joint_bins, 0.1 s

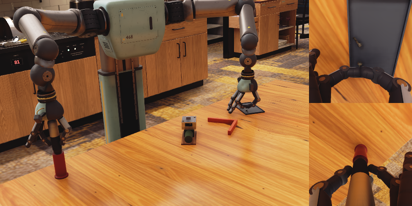R joints 115 61 -135 71 -72 20 -136, 530 -564 135, 0 3 -100, -59 -81 -2, 28, tips 0 -24 145, 23 88 141, 0 21 147, -23 84 142. L joints 98 59 -124 105 -62 -3 22, 468 364 20, 0 0 -100, 38 93 0, 0, tips 0 8 129, 23 -82 143, 0 -5 129, -23 -90 139. Torso joints 699. Base. Camera 1766 -872 660, -82 47 -32, 51 86 -6

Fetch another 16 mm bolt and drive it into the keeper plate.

128 128 128 128 128 128 128 67 128 125 128 128 128 128 128 131 128 128 128 128 128 128 128 128 128 128 128 0 128 128 128 128 128 128 128 128 128 128 128 128 128 128 128 128
